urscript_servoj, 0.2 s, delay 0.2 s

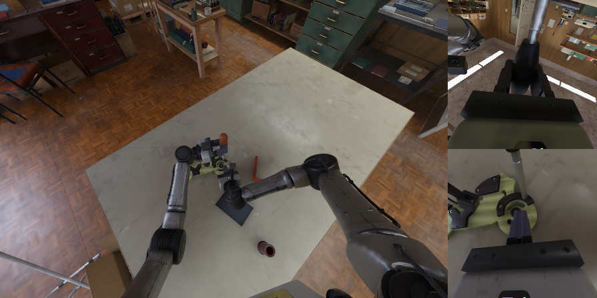R joints 50 29 -106 106 -20 -83 -72, 471 -96 31, 89 -2 -46, -2 -100 0, 0. L joints 25 -8 -17 70 89 -71 97, 537 -105 154, 0 -100 2, 100 0 -1, 35. Torso joints 367. Base. Head -16 62. Camera 223 -18 738, 45 -13 -88, -27 -96 0
servoj([0.8771, 0.5108, -1.8486, 1.8562, -0.3416, -1.4450, -1.2507]) # right
rq_move(255) # right
servoj([0.4425, -0.1421, -0.2907, 1.2194, 1.5611, -1.2425, 1.6923]) # left
rq_move(161) # left
set_torso([0.367])
set_base([0.000, 0.000, 0.0000])
set_head([-0.2752, 1.0823])

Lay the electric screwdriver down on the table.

servoj([0.8683, 0.5090, -1.8543, 1.8439, -0.3280, -1.4341, -1.2489]) # right
rq_move(254) # right
servoj([0.4416, -0.1377, -0.2975, 1.2849, 1.5466, -1.2373, 1.7497]) # left
rq_move(255) # left
set_base([0.000, 0.000, -0.0004])
